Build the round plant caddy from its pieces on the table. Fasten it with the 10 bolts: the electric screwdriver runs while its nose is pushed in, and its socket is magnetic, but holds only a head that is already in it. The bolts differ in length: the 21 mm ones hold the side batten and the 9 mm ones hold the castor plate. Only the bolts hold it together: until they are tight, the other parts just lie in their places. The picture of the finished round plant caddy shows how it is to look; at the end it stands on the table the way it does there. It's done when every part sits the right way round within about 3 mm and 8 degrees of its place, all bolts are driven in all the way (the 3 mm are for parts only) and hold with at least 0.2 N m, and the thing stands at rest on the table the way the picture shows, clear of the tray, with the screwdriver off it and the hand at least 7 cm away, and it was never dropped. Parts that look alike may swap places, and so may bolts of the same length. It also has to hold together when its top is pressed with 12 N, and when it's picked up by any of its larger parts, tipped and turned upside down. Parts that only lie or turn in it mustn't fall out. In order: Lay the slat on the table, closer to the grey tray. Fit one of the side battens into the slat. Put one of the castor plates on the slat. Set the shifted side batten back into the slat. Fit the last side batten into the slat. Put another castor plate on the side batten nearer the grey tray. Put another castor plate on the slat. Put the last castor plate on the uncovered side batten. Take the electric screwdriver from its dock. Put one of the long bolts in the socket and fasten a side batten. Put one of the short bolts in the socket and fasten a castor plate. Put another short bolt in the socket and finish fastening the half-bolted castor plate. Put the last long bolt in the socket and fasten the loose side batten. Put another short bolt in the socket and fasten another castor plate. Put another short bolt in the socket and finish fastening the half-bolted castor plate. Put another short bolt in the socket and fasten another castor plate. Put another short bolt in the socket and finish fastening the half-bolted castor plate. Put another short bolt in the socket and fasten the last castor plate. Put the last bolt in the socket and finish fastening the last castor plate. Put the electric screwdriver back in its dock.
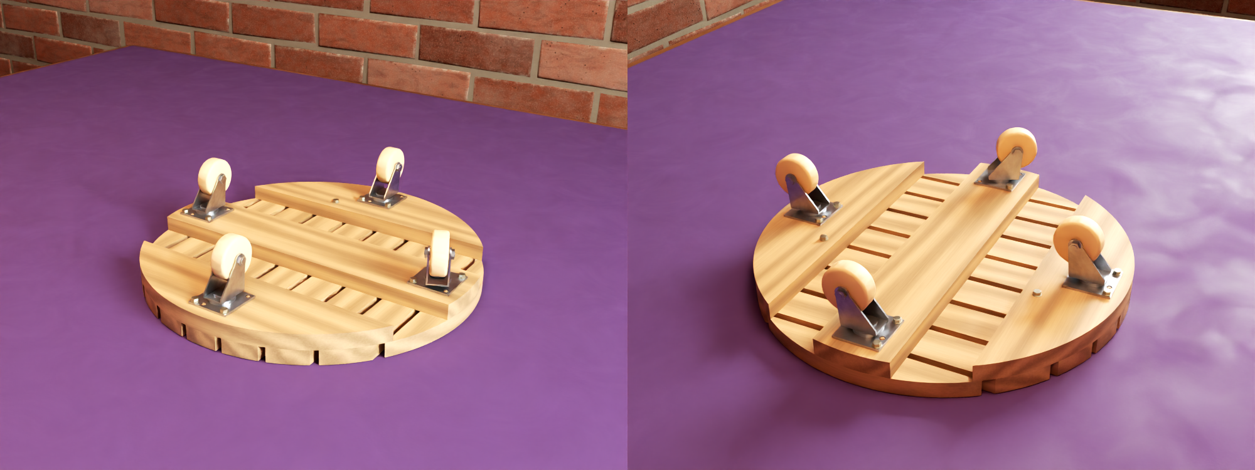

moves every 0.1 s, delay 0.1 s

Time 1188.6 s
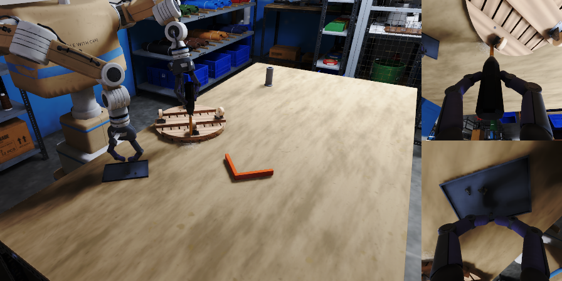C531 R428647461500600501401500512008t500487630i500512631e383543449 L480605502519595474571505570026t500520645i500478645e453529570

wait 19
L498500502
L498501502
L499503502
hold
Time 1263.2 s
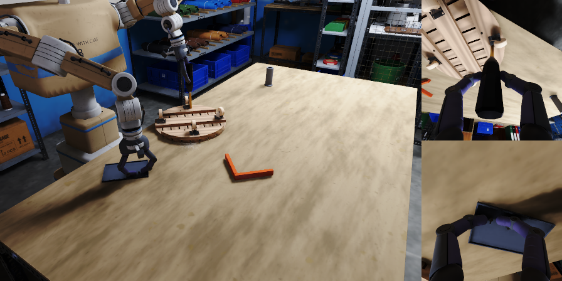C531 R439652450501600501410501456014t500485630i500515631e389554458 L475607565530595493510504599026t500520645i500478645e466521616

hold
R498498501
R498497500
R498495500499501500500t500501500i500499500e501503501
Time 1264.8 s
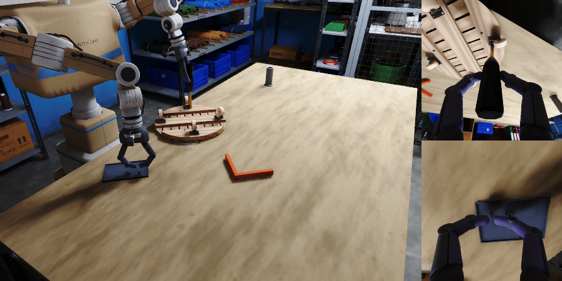C531 R439646451502599483400500493008t500487630i500512631e389552458 L475607565530595493510504599026t500520645i500478645e466521616

hold
hold
hold
hold
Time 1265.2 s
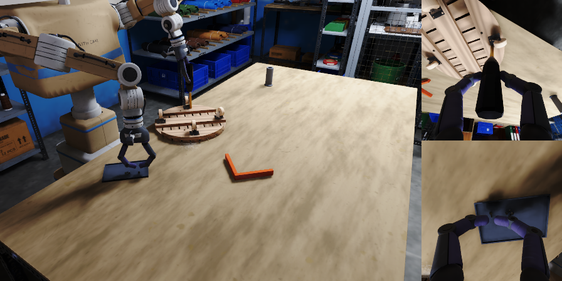C531 R439647451501598482400500496008t500487630i500512631e390552459 L475607565530595493510504599026t500520645i500478645e466521616

hold
hold
hold
hold
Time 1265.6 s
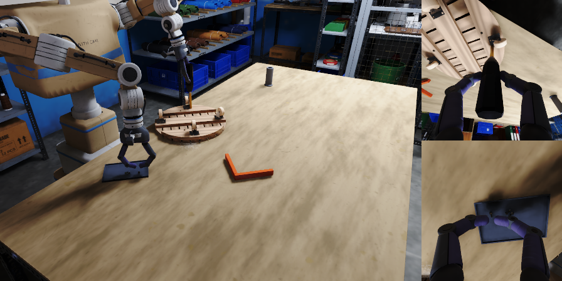C531 R439647451501598482400500496008t500487630i500512631e390552459 L475607565530595493510504599026t500520645i500478645e466521616

hold
hold
hold
hold
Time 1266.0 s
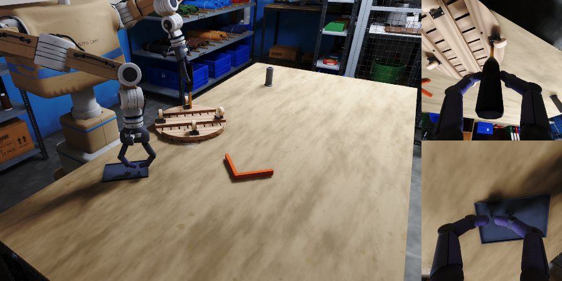C531 R439647451501598482400500496008t500487630i500512631e390552459 L475607565530595493510504599026t500520645i500478645e466521616

hold
hold
hold
R499500500
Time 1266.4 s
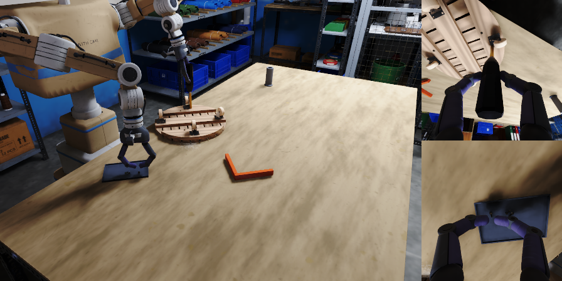C531 R439647451501598482400500496008t500487630i500512631e390552459 L475607565530595493510504599026t500520645i500478645e466521616

R498502500
R498504501500498500500
R499506501500497500500
R499508502500497500500
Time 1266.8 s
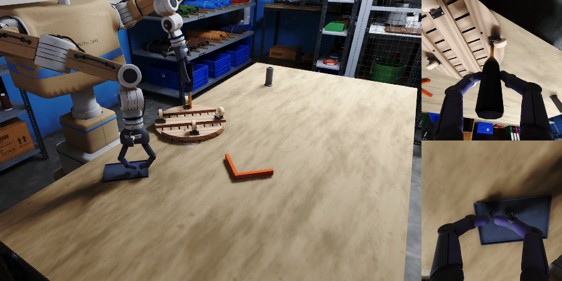C531 R439648451501598482400500494008t500487630i500512631e390553459 L475607565530595493510504599026t500520645i500478645e466521616

R499507502
R499505501500499499500
R499503500
R498501500
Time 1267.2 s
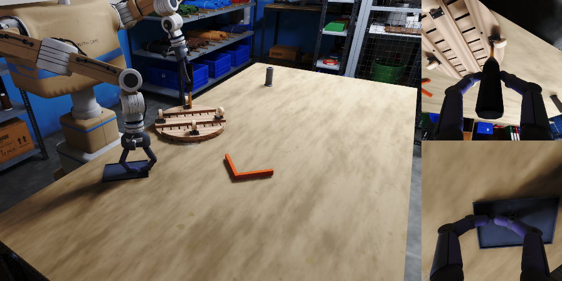C531 R439652451502598482400500491008t500487630i500512631e390555460 L475607565530595493510504599026t500520645i500478645e466521616

hold
hold
Rt500500501
Ri500501501
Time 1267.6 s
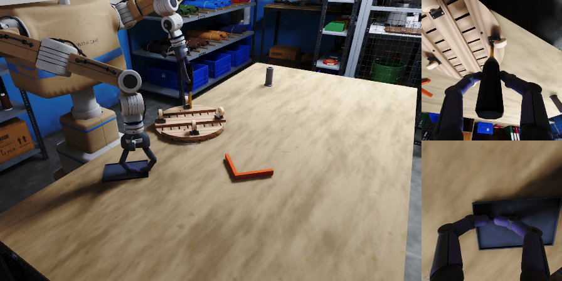C531 R439652451502598482400501491007t500487629i500511630e390555459 L475607565530595493510504599026t500520645i500478645e466521616

hold
hold
Rt500499501i500502501
hold
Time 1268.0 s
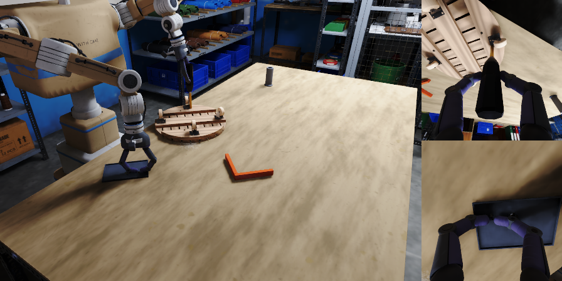C531 R439652451502598482400501491007t500488630i500512630e390555459 L475607565530595493510504599026t500520645i500478645e466521616

hold
hold
Rt500501501i500499501
Rt500504500i500495500
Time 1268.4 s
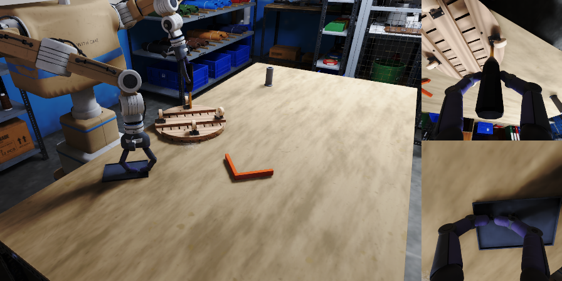C531 R439652451502598482400501491008t500488630i500512630e390555459 L475607565530595493510504599026t500520645i500478645e466521616

Rt500505500
Rt500504500i500495500
R498498500t500503500i500496500
R499496500t500499500i500499500
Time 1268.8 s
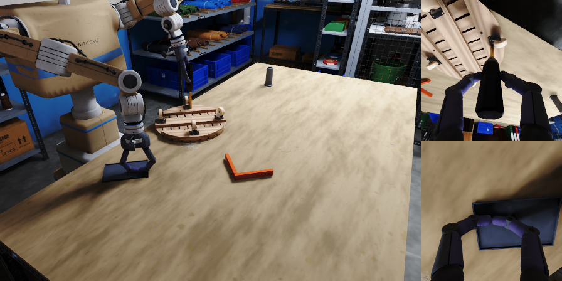C531 R439652451502598482400501491000t500492630i500507630e390555459 L475607565530595493510504599026t500520645i500478645e466521616

R499494500t500507494i500487491
R499493500t500514489i500478482
R499493500t500519485i500472476
hold
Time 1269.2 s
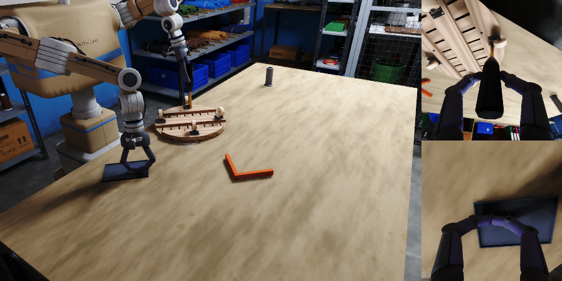C531 R439650451502598482400501491000t500493629i500506630e390554459 L475607565530595493510504599026t500520645i500478645e466521616

hold
Ri500472475
hold
hold
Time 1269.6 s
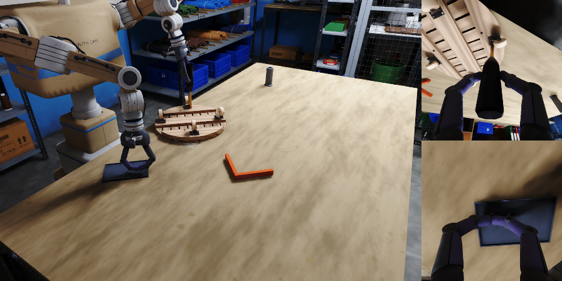C531 R440650451502598482400501491000t500493630i500506631e390554459 L475607565530595493510504599026t500520645i500478645e466521616

hold
hold
hold
hold
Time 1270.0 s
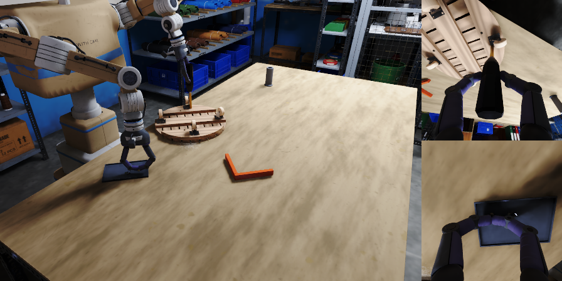C531 R440650451502598482400501491000t500493630i500506631e390554459 L475607565530595493510504599026t500520645i500478645e466521616

R498498500
hold
hold
hold
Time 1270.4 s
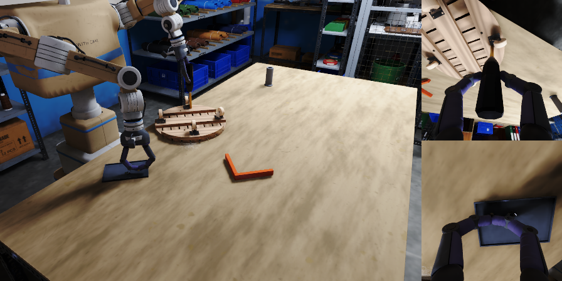C531 R439649451502598482400501491000t500493630i500506631e390553459 L475607565530595493510504599026t500520645i500478645e466521616

hold
hold
hold
hold
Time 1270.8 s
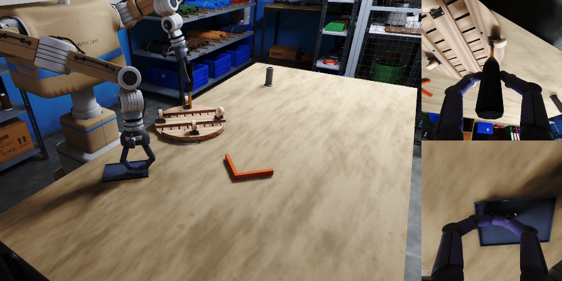C531 R439649451502598482400501491000t500493630i500506631e390553459 L475607565530595493510504599026t500520645i500478645e466521616

hold
hold
hold
hold
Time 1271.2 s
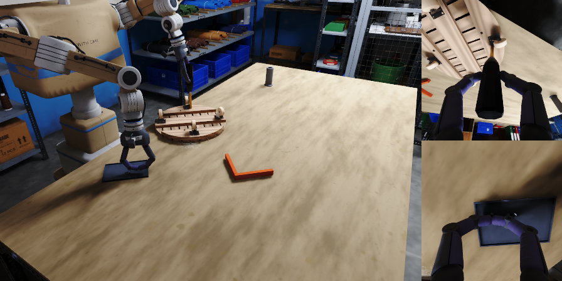C531 R439649451502598482400501491000t500493630i500506631e390553459 L475607565530595493510504599026t500520645i500478645e466521616

hold
hold
hold
hold
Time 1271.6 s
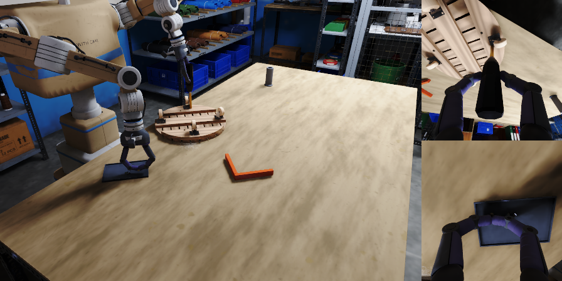C531 R439649451502598482400501491000t500493630i500506631e390553459 L475607565530595493510504599026t500520645i500478645e466521616

hold
hold
hold
hold
